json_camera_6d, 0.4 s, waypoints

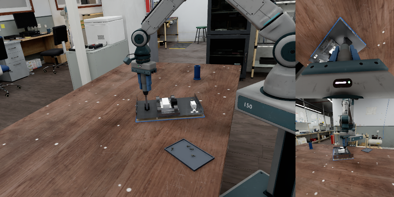R -11 -51 1024, 8 91 40, -75 -21 62, 34. Base. Camera 497, -7 -91 -40
{"arm": {"position": [-0.011, -0.051, 1.024], "rotation": [-0.652, 0.352, -0.671, -0.754, -0.210, 0.623], "gripper": 0.034}, "base": [0.000, 0.000, 0.000]}

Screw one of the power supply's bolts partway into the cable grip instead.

{"arm": {"position": [-0.013, -0.082, 1.008], "rotation": [-0.697, 0.339, -0.631, -0.712, -0.230, 0.663], "gripper": 0.000}, "base": [0.000, 0.000, 0.000]}
